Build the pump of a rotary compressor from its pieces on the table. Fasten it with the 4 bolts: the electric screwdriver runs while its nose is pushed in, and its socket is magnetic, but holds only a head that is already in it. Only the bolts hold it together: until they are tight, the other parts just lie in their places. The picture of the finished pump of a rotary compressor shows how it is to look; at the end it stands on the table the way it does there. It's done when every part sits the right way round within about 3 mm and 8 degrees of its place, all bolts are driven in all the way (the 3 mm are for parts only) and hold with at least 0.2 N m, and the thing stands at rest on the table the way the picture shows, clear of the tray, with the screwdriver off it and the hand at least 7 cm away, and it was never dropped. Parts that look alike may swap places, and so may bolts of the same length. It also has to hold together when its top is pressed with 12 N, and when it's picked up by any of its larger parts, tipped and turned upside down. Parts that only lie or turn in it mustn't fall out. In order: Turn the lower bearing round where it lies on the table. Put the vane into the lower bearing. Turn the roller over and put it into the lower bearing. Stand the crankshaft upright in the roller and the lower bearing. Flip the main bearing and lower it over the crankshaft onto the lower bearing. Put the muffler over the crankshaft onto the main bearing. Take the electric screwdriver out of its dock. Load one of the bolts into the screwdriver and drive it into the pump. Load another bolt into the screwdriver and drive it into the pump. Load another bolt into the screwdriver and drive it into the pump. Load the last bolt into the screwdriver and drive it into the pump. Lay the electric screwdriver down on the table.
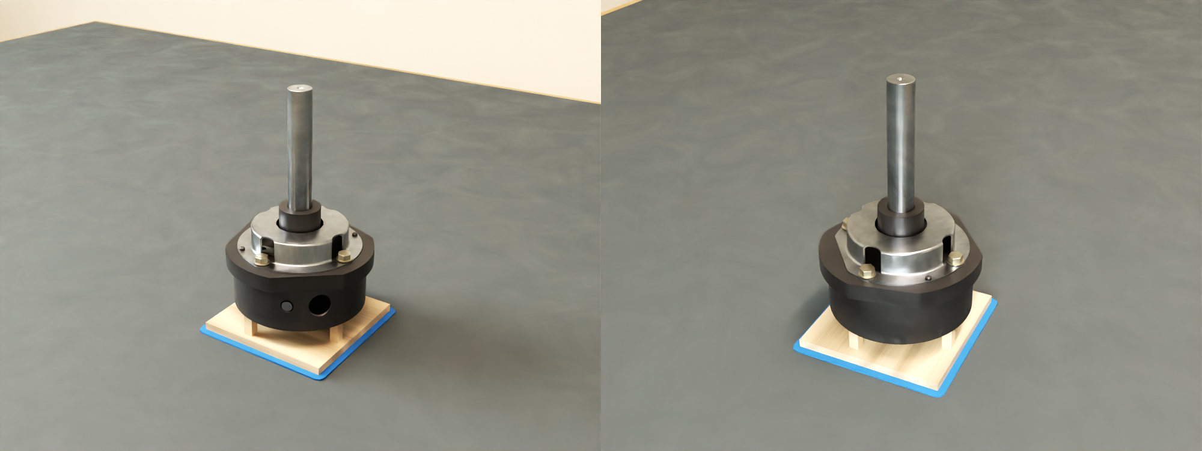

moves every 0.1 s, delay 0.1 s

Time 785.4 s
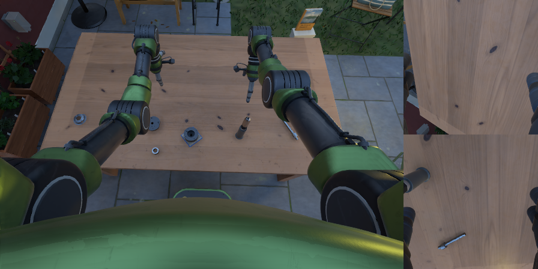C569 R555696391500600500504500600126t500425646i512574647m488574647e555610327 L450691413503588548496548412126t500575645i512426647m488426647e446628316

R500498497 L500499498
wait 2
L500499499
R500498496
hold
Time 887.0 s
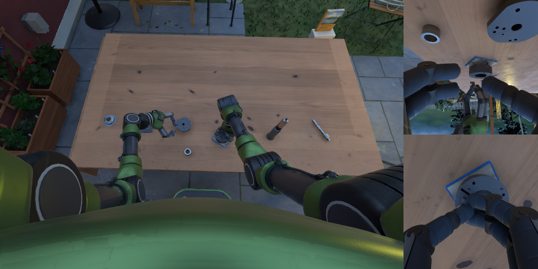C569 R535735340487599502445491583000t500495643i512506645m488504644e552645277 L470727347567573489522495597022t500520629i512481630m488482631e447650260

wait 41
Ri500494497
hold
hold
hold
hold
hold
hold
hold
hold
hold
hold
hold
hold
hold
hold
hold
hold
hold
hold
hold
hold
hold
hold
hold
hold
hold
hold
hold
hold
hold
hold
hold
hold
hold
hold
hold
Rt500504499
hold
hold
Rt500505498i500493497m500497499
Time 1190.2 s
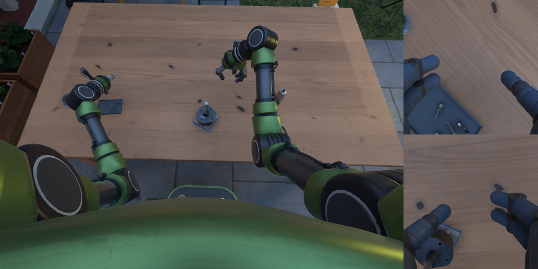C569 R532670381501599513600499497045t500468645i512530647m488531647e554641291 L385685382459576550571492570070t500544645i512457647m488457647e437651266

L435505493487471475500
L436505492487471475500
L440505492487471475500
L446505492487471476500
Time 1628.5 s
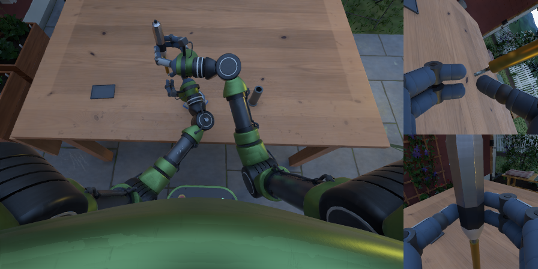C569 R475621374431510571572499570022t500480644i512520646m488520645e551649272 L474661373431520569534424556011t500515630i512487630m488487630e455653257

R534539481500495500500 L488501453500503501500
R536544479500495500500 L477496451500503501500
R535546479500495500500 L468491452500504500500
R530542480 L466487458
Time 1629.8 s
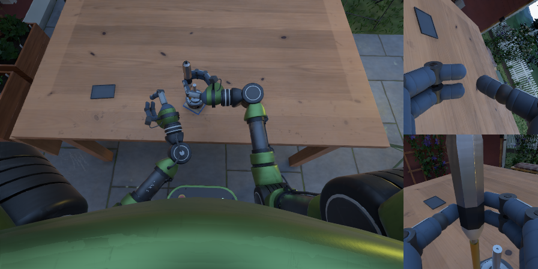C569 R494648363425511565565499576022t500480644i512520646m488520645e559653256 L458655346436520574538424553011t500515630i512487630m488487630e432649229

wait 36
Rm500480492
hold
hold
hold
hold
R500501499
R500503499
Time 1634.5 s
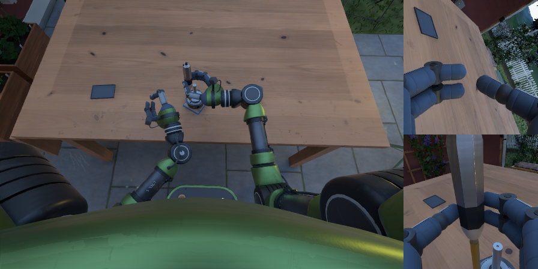C569 R494650363425511565565499576022t500480644i512520646m488520645e559653256 L458655346436520574538424553011t500515630i512487630m488487630e432649229

R500505499
R500505499
R500504499
R501504498
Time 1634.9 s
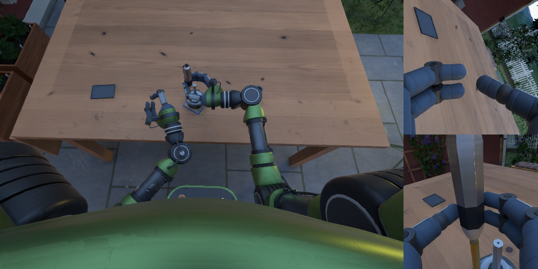C569 R494652363425511565565499576022t500480644i512520646m488520645e559653255 L458655346436520574538424553011t500515630i512487630m488487630e432649229

R501504498
R501505499
R500505499
R500505499
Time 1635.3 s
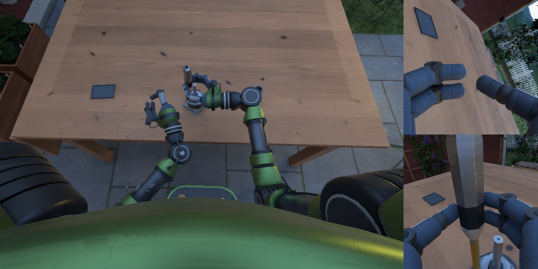C569 R494654363425510565565499576022t500480644i512520646m488520645e559653255 L458655346436520574538424553011t500515630i512487630m488487630e432649229

R500504499
R500503499
hold
hold
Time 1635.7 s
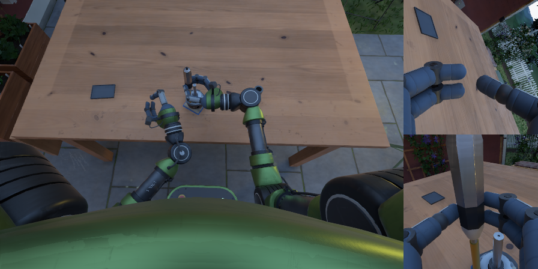C569 R494655363425511565565499576022t500480644i512520646m488520645e559653255 L458655346436520574538424553011t500515630i512487630m488487630e432649229

hold
hold
R500499499
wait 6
R500500499
R500502499
R500503499
hold
R500503499
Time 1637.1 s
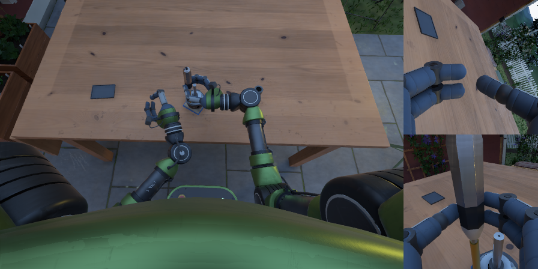C569 R494656363425510565565499576022t500480644i512520646m488520645e559653255 L458655346436520574538424553011t500515630i512487630m488487630e432649229

R500503499
R500504499
hold
hold
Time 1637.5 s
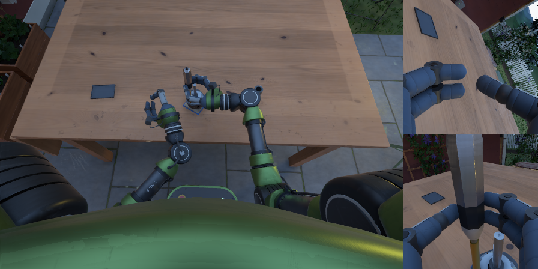C569 R490657363425510566566499575022t500480644i512520646m488520645e554654255 L453656347437520575538424553011t500515630i512487630m488487630e426650230

R500503499
R500504499
hold
hold
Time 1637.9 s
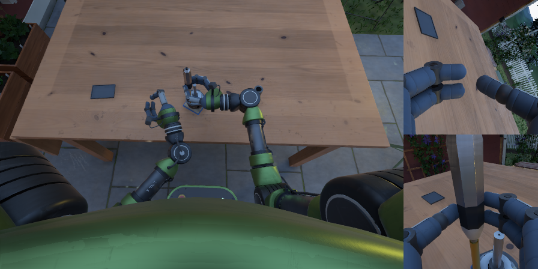C569 R490658363425510566566499575022t500480644i512520646m488520645e554654255 L453656347437520575538424552011t500515630i512487630m488487630e426650230

hold
R500504499
hold
hold
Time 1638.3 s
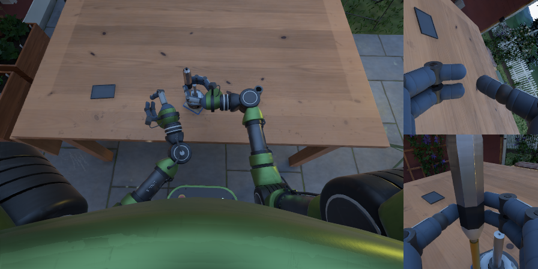C569 R490658363425510566566499575022t500480644i512520646m488520645e554654255 L453656347437520575538424552011t500515630i512487630m488487630e426650230

hold
hold
R500504499
hold
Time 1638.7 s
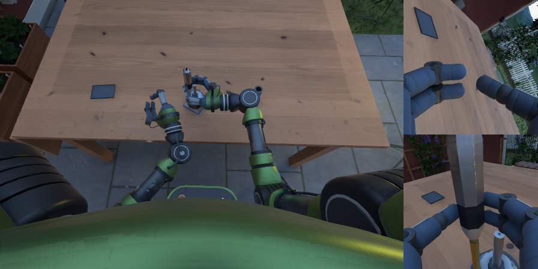C569 R489658363425510566566499575022t500480644i512520646m488520645e554654255 L453656347437520575538424552011t500515630i512487630m488487630e426650230

hold
hold
hold
R501504499
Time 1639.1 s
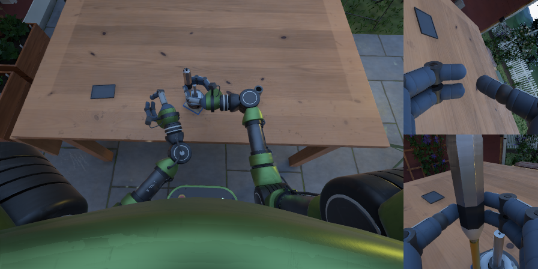C569 R489658363425510566566499575022t500480644i512520646m488520645e554654255 L453656347437520575538424552011t500515630i512487630m488487630e426650230

hold
hold
hold
R500503499
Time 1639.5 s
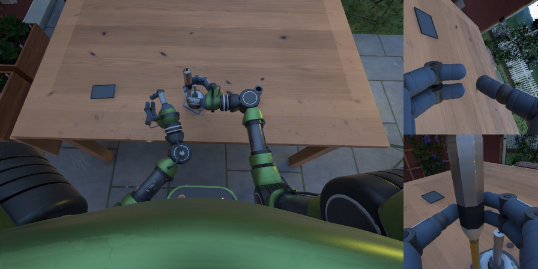C569 R490659363425510566566499575022t500480644i512520646m488520645e554654255 L453656347437520575538424552011t500515630i512487630m488487630e426650230

R500504499
hold
hold
hold
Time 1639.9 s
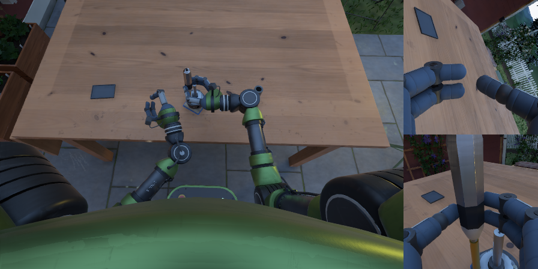C569 R490659363425510566566499575022t500480644i512520646m488520645e554654255 L453656347437520575538424552011t500515630i512487630m488487630e426650230

hold
R500504499
hold
hold
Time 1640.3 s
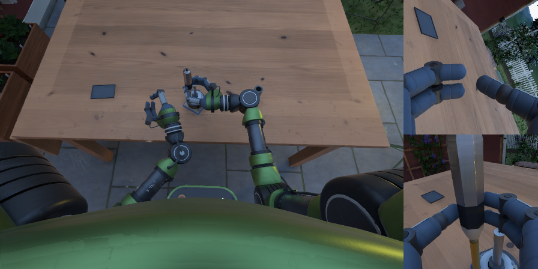C569 R490659363425510566566499575022t500480644i512520646m488520645e554654255 L453656347437520575538424552011t500515630i512487630m488487630e426650230

hold
hold
R500504499
hold
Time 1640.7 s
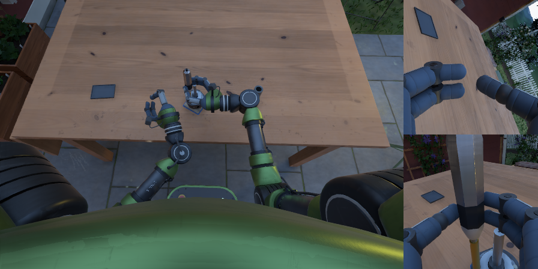C569 R489659363425510566566499575023t500481643i512521646m488521646e554654255 L453656347437520575538424552011t500515630i512487630m488487630e426650230

R501504499t500520492i500477489m500476489
Rt500519493i500475489
Rt500522491i500478491m500478491
Rt500523490i500480492m500480492
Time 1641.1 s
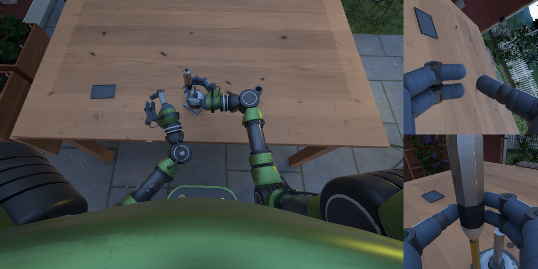C569 R490660363425510565566499575022t500480644i512520645m488520645e554654255 L454656347437520575538424552011t500515630i512487630m488487630e426650230

R500504498
R500505498499500500500
hold
R501504499
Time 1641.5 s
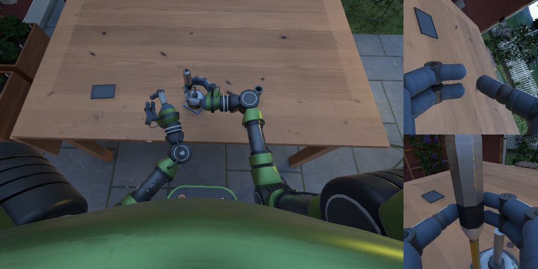C569 R489660363425510566566499575022t500480644i512519645m488519645e554654255 L453656347437520575538424552011t500515630i512487630m488487630e426650230

hold
hold
hold
hold
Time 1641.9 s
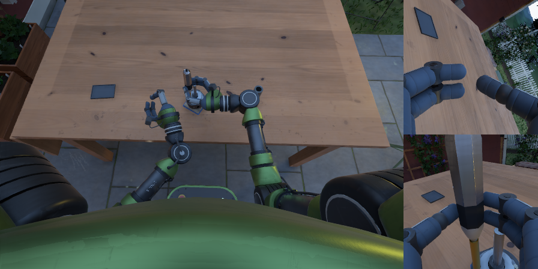C569 R490660363425510566566499575022t500480644i512519645m488519645e554654255 L453656347437520575538424552011t500515630i512487630m488487630e426650230

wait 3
Rt500524489
R500503499
R500501499
R500496499
R500490499
R500483499
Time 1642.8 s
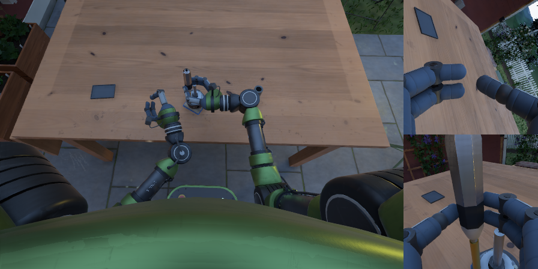C569 R489659363425510566566499575022t500480644i512519645m488519645e554654255 L453656347437520575538424553011t500515630i512487630m488487630e426650230

R500477499
R500475499
R501482498
hold
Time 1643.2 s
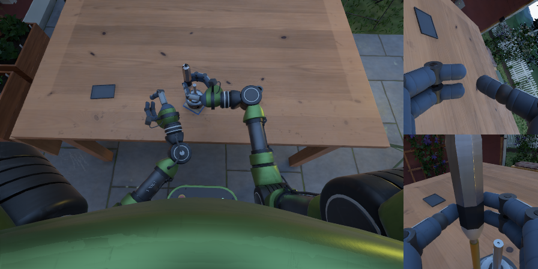C569 R486650362424511565565499576022t500480644i512519645m488519645e551652255 L450654345436520574538424553011t500515630i512487630m488487630e424648228

R500495499
R500498499
hold
hold
hold
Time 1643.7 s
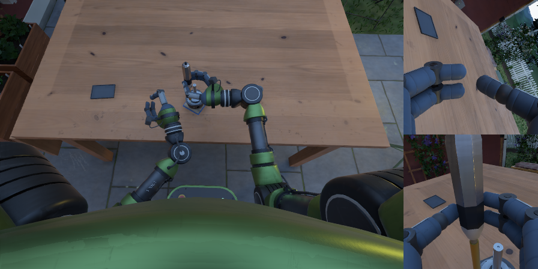C569 R494650363424511565565499576022t500480644i512519645m488519645e559652256 L458655346436520574538424553011t500515630i512487630m488487630e432649229

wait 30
Rm500481493
hold
hold
hold
hold
hold
hold
hold
hold
hold
hold
hold
hold
hold
hold
hold
hold
hold
hold
Ri500481493
hold
hold
hold
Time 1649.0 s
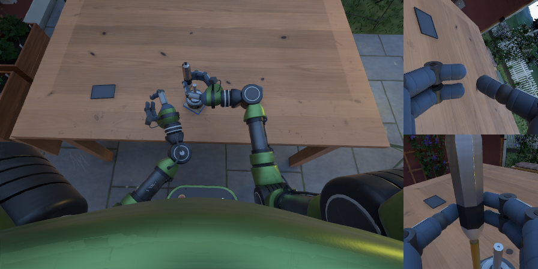C569 R494650363424511565565499576023t500480644i512520646m488520645e559653256 L458655346436520574538424553011t500515630i512487630m488487630e432649229

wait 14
Rt500524488
hold
Ri500480492
Rt500523489m500480492
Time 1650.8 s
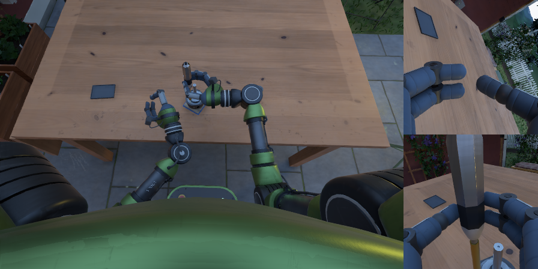C569 R494650363424511565565499576022t500481643i512520646m488520645e559653256 L458655346436520574538424553011t500515630i512487630m488487630e432649229

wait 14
Rt500523490
hold
hold
hold
hold
R501499499499501499500
R503498500496501498500
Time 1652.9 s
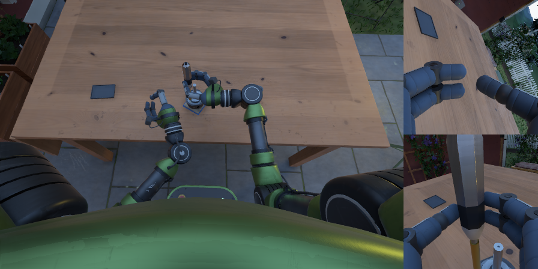C569 R494650363425511565565499576022t500481643i512520646m488520645e559653256 L458655346436520574538424553011t500515630i512487630m488487630e432649229

R507499501491503496500
R511500503486505494500
R518505507481508491500
R524509512475510488500
